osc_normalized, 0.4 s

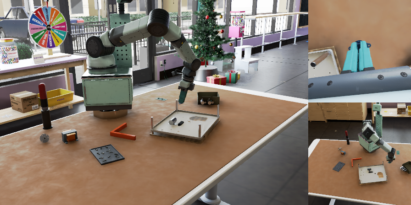R -3 401 63, -13 -23 -96, -87 49 0, 7. Camera 1654 177 572, -95 4 -30, 5 100 -2

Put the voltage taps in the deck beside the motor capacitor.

[0.549, 0.017, 0.050, -0.015, 0.007, -0.015, 1.00]
